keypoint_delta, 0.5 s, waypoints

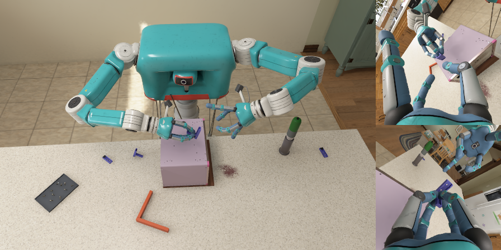R 7 821 664, 96 26 -6, -5 -4 -100, 4, tips 0 -8 123, 4 0 123, 0 10 122, -7 0 122. L 103 757 656, -84 54 6, 7 0 100, 26, tips 0 20 123, 93 0 111, 0 -19 123, -91 0 113. Base. Camera 1088, -1 76 65, 100 1 0

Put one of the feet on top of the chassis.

R500441491468571496469572505t500515491i478498484m501482489r520498486 L500500500500500504499500495t500500500i503500497m500500500r496500496
